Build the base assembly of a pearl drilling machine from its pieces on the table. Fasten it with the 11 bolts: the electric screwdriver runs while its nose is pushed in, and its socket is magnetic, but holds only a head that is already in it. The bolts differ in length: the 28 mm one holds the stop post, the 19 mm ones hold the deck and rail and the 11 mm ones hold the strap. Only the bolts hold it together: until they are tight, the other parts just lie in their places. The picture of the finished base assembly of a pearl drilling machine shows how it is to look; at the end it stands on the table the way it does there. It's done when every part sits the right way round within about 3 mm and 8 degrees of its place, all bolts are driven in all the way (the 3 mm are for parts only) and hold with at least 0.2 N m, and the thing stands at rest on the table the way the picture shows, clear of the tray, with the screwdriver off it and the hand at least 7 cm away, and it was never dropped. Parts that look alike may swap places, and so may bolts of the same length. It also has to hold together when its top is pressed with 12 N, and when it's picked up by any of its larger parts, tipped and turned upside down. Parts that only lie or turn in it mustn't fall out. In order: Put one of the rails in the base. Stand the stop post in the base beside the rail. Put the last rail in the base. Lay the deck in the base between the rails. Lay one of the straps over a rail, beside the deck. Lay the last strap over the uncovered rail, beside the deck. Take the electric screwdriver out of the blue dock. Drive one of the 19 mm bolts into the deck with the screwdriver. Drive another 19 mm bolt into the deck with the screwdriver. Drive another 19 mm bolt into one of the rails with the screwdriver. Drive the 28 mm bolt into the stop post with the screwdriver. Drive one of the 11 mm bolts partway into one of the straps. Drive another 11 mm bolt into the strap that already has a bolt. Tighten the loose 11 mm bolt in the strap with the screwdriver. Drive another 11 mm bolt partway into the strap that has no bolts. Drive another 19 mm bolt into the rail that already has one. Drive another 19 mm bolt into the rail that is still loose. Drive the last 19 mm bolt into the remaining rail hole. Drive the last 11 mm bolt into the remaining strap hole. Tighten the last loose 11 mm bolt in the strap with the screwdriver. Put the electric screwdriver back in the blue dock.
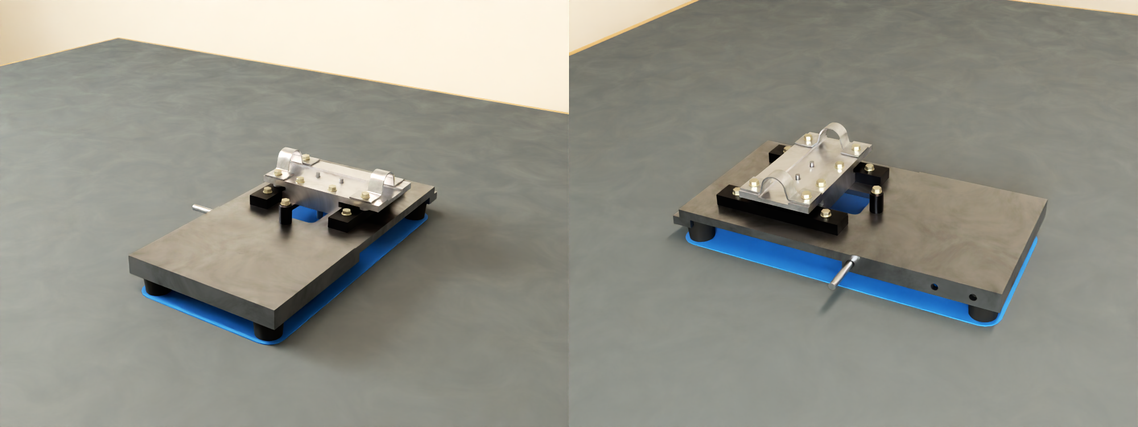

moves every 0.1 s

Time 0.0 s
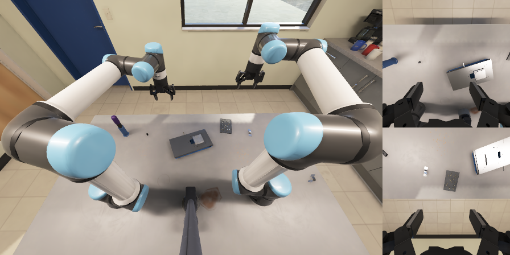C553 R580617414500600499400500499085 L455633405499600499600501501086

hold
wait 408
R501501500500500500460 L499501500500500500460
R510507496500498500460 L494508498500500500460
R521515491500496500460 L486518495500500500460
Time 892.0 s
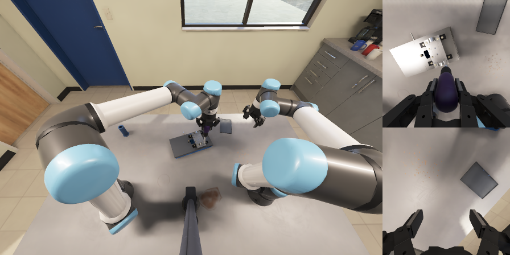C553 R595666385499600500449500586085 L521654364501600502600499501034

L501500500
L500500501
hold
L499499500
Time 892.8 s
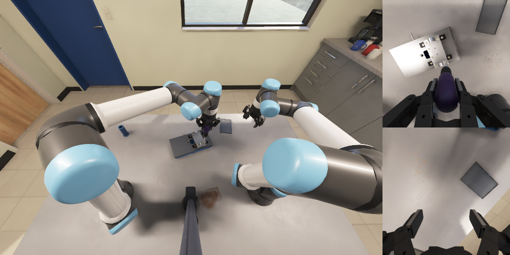C553 R595666385499600500449500586085 L521654364501600502600499501034

L500500500
hold
L500501500
L500503500
L500504500
L500506500
L500506500
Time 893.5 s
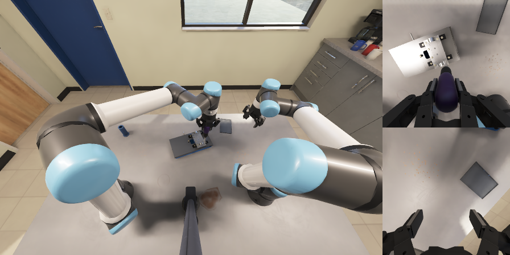C553 R595666385499600500449500586085 L521655364501600502600499501034

hold
hold
hold
hold
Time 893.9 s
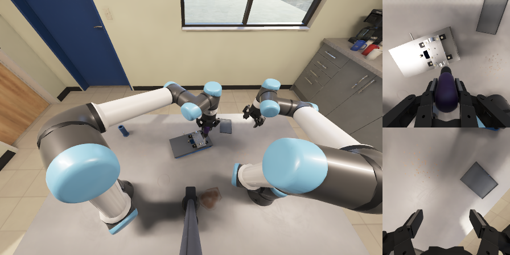C553 R595666385499600500449500586085 L521655364501600502600499501034

hold
hold
hold
hold
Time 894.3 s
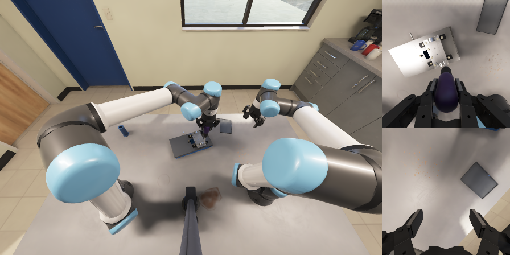C553 R595666385499600500449500586085 L521655364501600502600499501034

hold
hold
hold
hold
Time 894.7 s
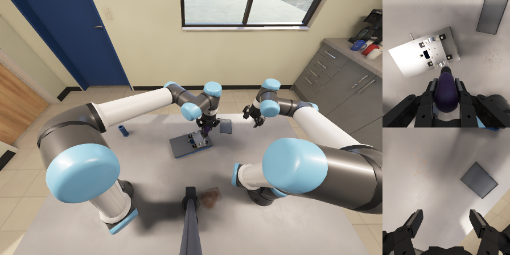C553 R595666385499600500449500586085 L521655364501600502600499501034

hold
hold
hold
hold
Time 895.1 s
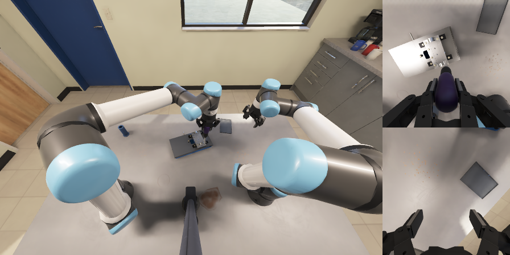C553 R595666385499600500449500586085 L521655364501600502600499501034

L500504500
hold
L499504500
hold
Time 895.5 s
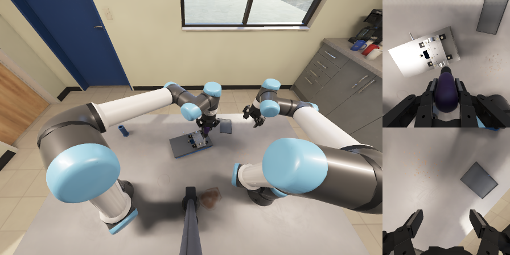C553 R595666385499600500449500586085 L521656364501600502600499501034

hold
L500504499
hold
L500504500
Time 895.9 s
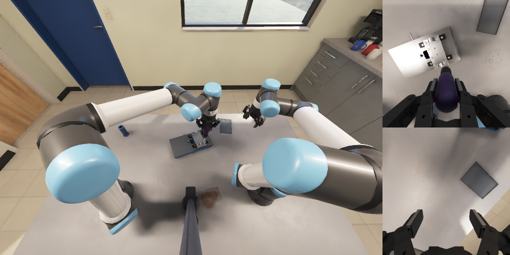C553 R595666385499600500449500586085 L521656364501600502600499501034

L500504500499500500500
hold
hold
L499504499
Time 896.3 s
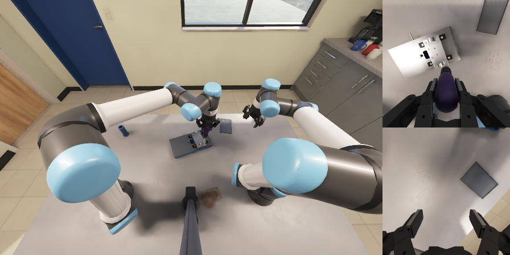C553 R595666385499600500449500586085 L521656364501600502600499501034

hold
L500504499
hold
hold
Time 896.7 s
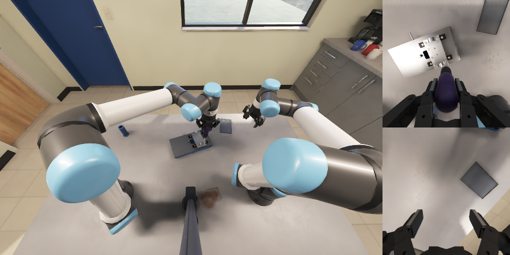C553 R595666385499600500449500586085 L521656364501600502600499501034

hold
hold
L500505499
hold
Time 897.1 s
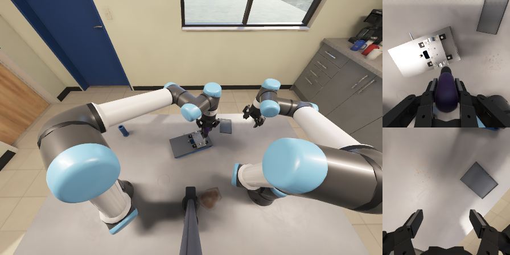C553 R595666385499600500449500586085 L521656364501600502600499501034

hold
hold
hold
hold
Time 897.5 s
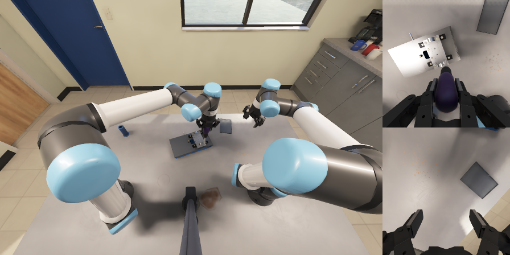C553 R595666385499600500449500586085 L521656364501600502600499501034

hold
hold
hold
hold
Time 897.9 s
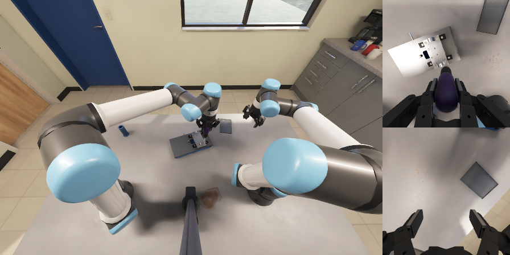C553 R595666385499600500449500586085 L521656364501600502600499501034

hold
hold
L499502499
L499498499
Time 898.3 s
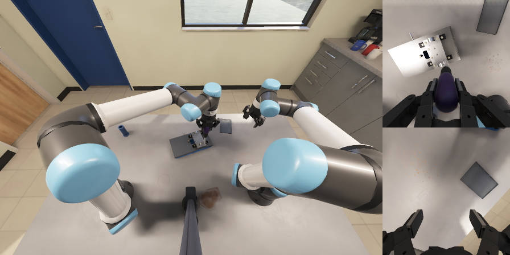C553 R595666385499600500449500586085 L521656364501600502600499501034

L500492499
L500486500
L495480498
L483483494
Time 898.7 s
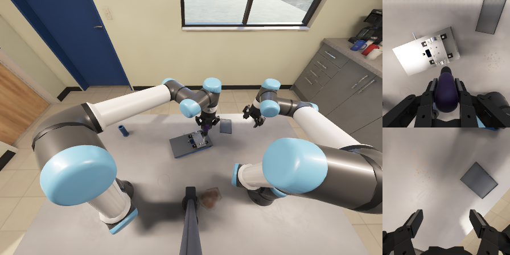C553 R595666385499600500449500586085 L519650364501600501600499501034

L474489491
L474494491
L479498493
hold
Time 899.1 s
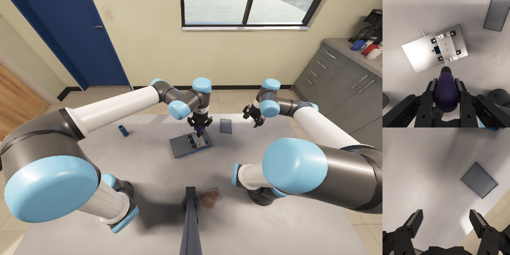C553 R595666385499600500449500586085 L509648360501600501600499501034

L498499499
hold
hold
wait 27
L500503501
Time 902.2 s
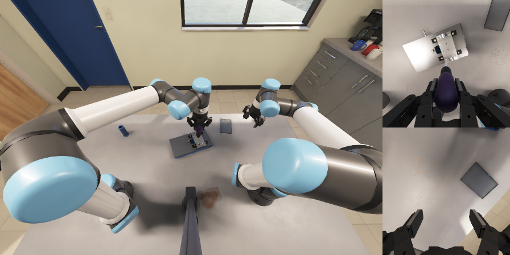C553 R595666385499600500449500586085 L509648360501600501600499501034

L500508501
L500510501
L500509501
L499506500
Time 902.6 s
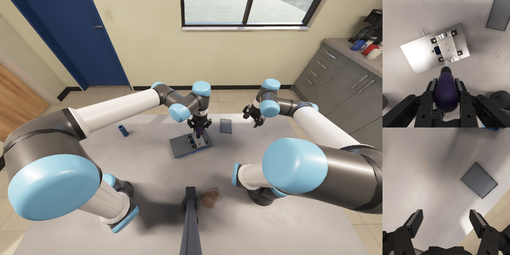C553 R595666385499600500449500586085 L509653360501600501600499501034

L500503500
L500501500
L500501500
L500501500
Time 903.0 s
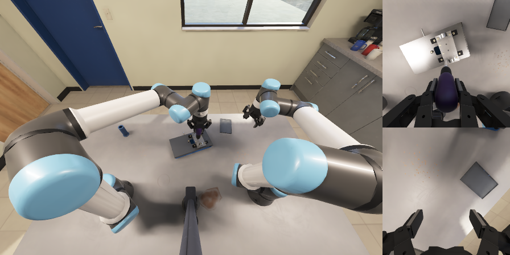C553 R595666385499600500449500586085 L509654360501600501600499501034

L500501500
L500501500
hold
L500502500
